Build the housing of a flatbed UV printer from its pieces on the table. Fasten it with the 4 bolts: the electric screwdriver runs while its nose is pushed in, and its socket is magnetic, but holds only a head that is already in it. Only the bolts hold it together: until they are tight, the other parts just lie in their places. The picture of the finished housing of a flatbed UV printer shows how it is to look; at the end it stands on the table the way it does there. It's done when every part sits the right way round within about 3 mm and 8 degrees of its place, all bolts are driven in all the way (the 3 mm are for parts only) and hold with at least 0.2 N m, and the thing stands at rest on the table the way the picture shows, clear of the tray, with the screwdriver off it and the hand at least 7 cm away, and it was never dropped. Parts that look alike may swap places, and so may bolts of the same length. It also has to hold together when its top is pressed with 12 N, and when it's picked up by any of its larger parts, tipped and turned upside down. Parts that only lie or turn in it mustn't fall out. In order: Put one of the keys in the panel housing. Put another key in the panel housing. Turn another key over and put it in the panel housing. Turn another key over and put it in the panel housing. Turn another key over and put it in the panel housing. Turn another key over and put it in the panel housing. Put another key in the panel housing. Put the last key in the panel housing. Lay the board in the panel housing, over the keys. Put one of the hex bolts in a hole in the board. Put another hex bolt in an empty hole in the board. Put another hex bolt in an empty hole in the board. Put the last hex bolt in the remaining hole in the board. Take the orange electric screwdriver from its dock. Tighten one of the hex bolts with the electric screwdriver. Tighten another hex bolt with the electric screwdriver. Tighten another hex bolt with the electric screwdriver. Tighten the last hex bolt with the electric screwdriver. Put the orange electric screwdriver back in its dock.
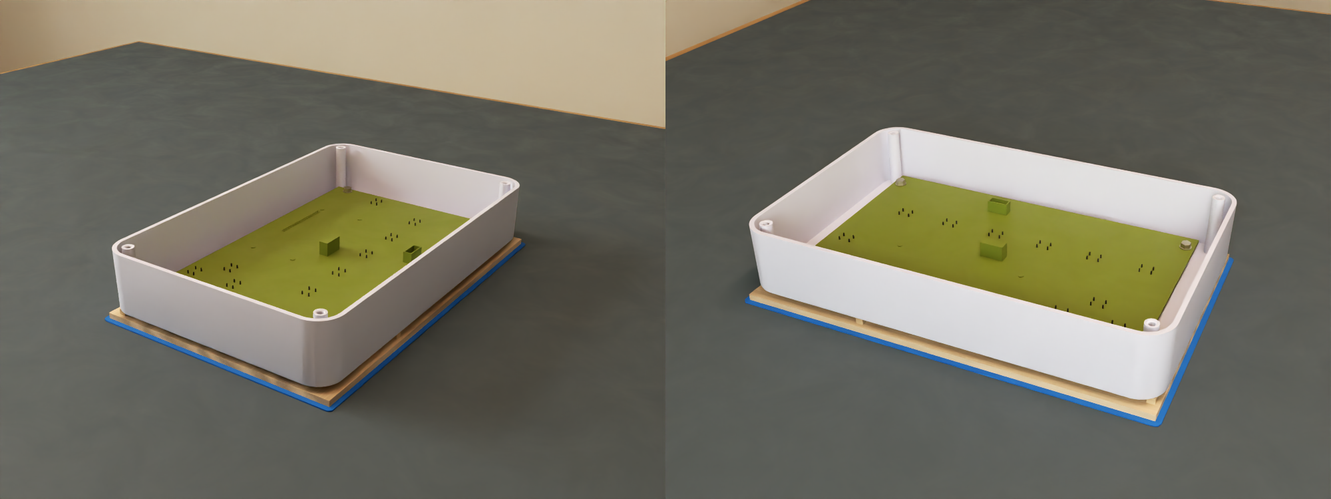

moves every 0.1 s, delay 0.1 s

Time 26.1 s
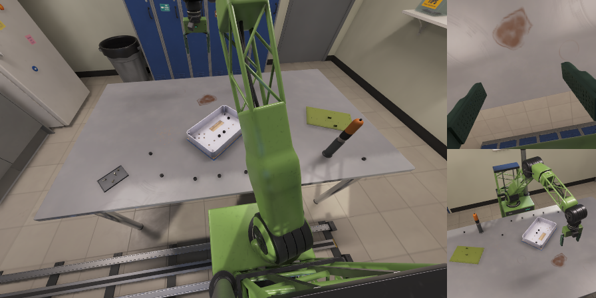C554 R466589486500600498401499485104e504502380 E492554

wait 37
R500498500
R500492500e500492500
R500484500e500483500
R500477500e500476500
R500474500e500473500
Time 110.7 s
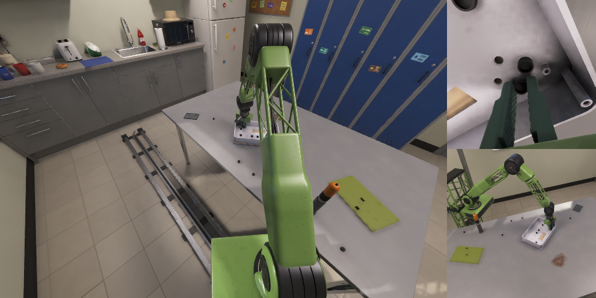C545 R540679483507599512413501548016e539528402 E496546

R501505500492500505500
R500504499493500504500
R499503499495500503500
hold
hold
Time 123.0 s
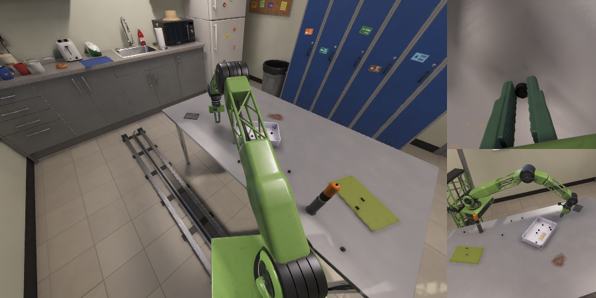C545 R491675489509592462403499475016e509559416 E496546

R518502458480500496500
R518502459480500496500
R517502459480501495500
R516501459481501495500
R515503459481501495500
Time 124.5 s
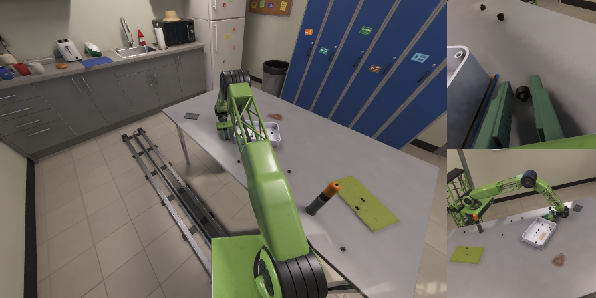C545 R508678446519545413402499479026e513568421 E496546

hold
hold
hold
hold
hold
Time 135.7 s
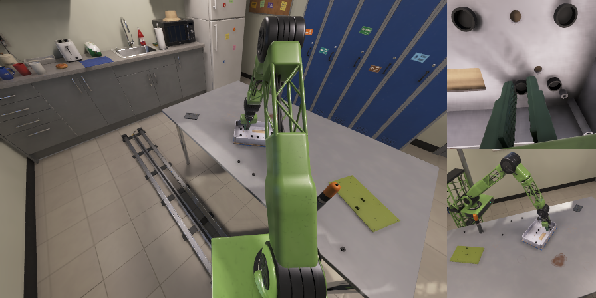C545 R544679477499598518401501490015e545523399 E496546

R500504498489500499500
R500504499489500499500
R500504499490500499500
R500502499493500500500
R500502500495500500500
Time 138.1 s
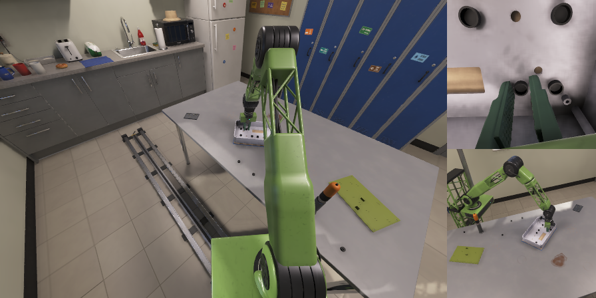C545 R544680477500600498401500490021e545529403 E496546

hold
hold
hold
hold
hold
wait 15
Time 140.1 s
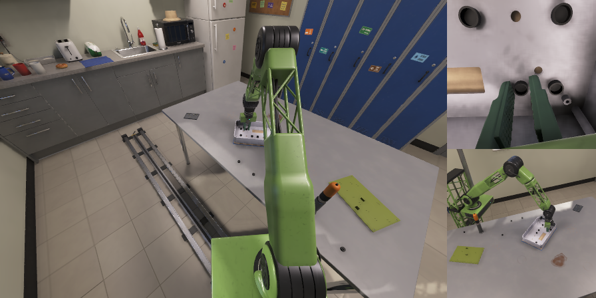C545 R544680477500600498401500490021e545529403 E496546

hold
hold
hold
hold
hold
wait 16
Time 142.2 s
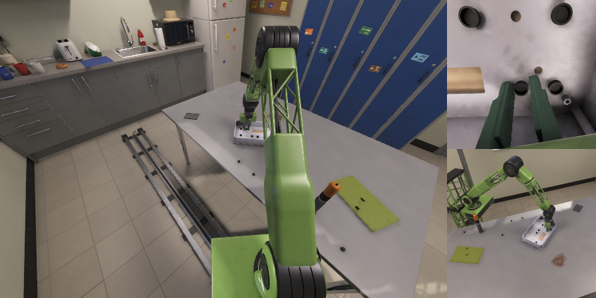C545 R544680477500600498401500490021e545529403 E496546

hold
hold
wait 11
R501496500
R501487500
R500471500
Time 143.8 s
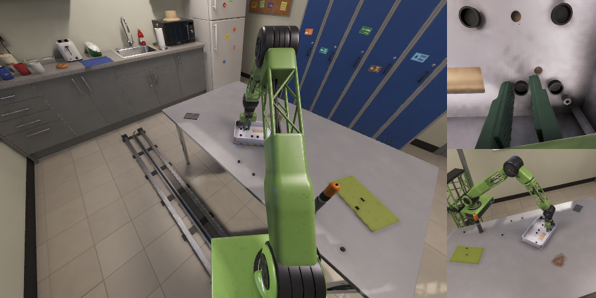C545 R544680476500600498401500490021e545529403 E496546

R499459500
R500462499
R500474500
R500488500
R500496500
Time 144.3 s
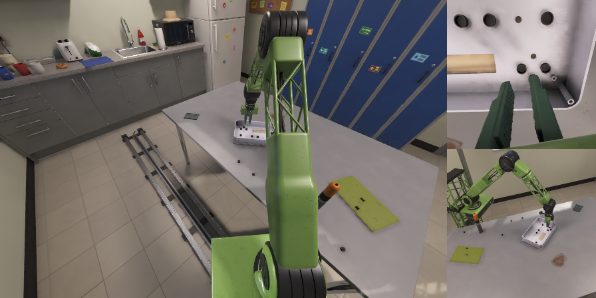C545 R544664476500600498401500490022e545519395 E496546

hold
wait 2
R500500500
hold
B501500498
B502501494
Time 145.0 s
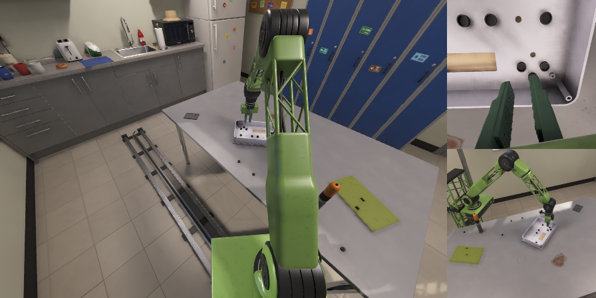C545 R544663476500600498401500490022e545519395 E496546

B504503488
B506505482
B508507476
B510508471
B512510466
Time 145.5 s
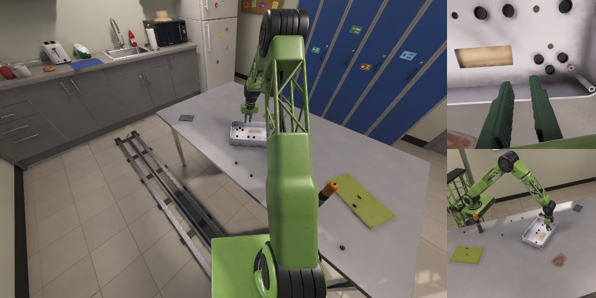C545 R544663476500600498401500490022e545519395 E496546

B513512460
B516515455
B518518450
B520521446
B521524441
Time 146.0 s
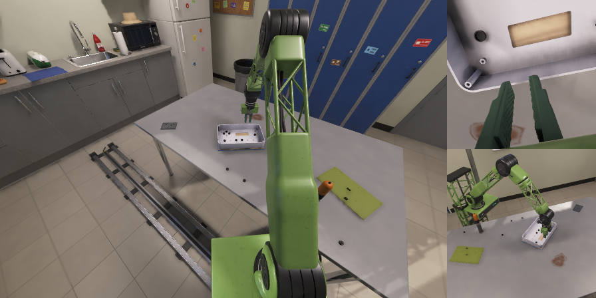C545 R544663476500600498401500490022e545519395 E496546

B522528437
B523532433
B524537429
B525542426
B524546423
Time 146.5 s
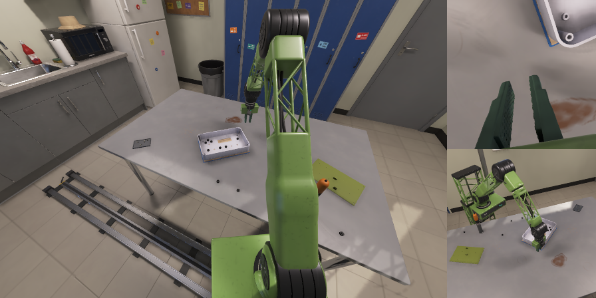C545 R544663476500600498401500490022e545519395 E496546

B522550421
B520554418
B518558416
B516561414
B512564413
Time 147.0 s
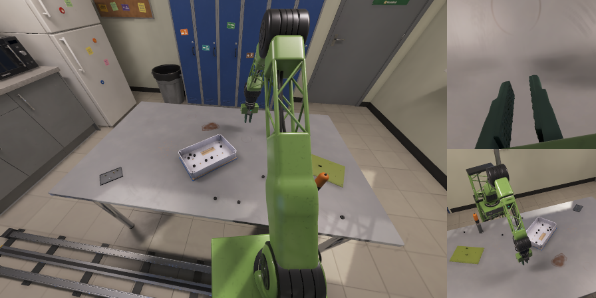C545 R544663476500600498401499490022e545519395 E496546

R500500500 B507566413
B503567413
B499568412
B495567412
B490565413
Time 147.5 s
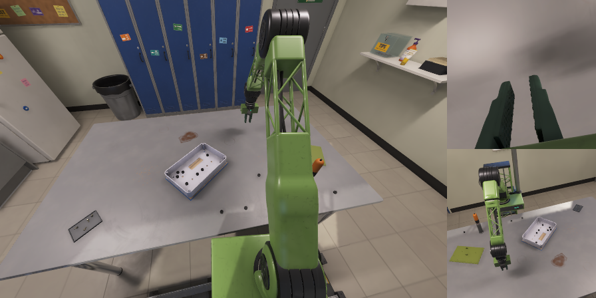C545 R544663476500600498401499490022e545519395 E496546

B486563415
B483561416
B480557418
B477553420
B476548422
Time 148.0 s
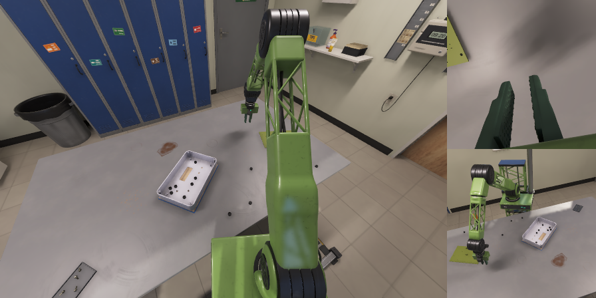C545 R544663476500600498401500490022e545519395 E496546

B475544425
B474539429
B474535432
B475531436
B476526440
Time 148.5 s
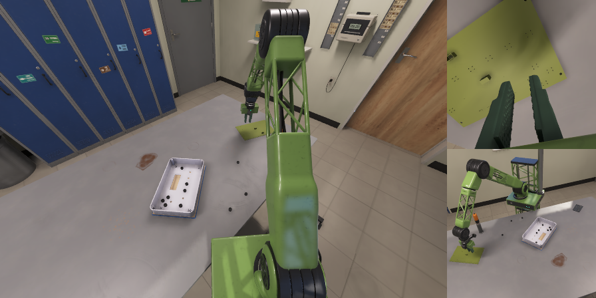C545 R544662476500600498401499490022e545518395 E496546

B478522445
B480519450
B481516455
B483513459
B486511464
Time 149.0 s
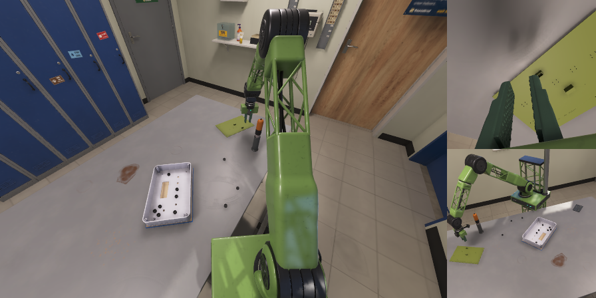C545 R544663476500600498401499490022e545518395 E496546

B488508470
B490506476
B493505481
B495503487
B497501493
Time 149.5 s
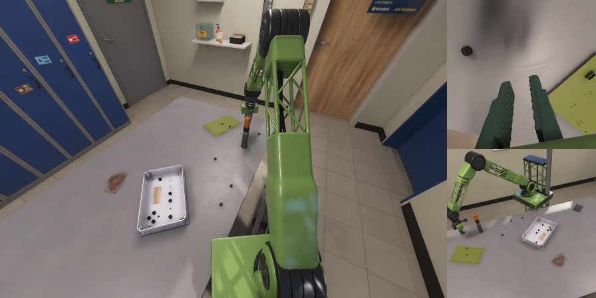C545 R544663476500600498401500490022e545518395 E496546

hold
hold
hold
hold
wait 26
R501502499
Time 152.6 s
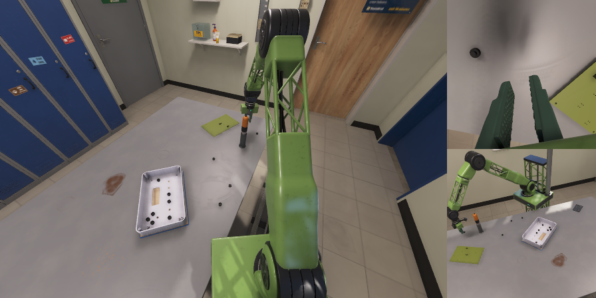C545 R544663476500600498401500490022e545518395 E496546

R504509498500501500500
R512515495500503500504
R525517489500506500500
R534516484501508500500
R537516481501509500500
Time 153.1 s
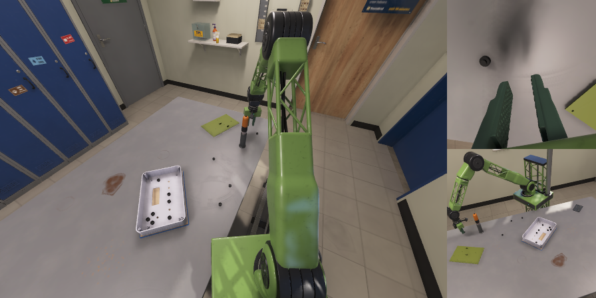C545 R552669473500600498400500496026e548520396 E496546

R532515482500508500500
R521509488500505500500
R510505494500503499500
hold
hold
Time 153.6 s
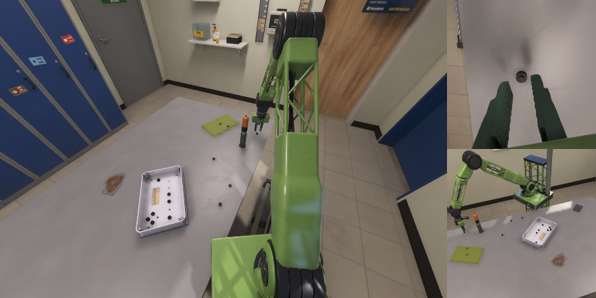C545 R563674466500600499400500506026e557520396 E496546

hold
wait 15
R501502500
R501504501
R500509501
R499514501500500501500
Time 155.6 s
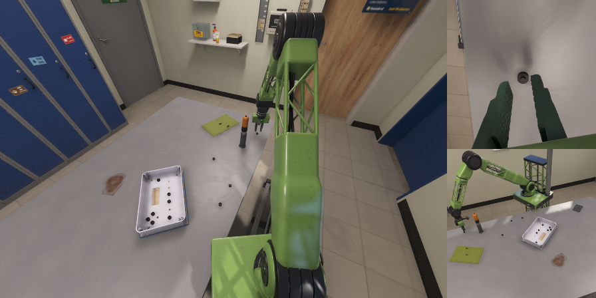C545 R564675467500600499400501506026e557521397 E496546

R499514500
R500511500
R500507500
R500506500
R500505500
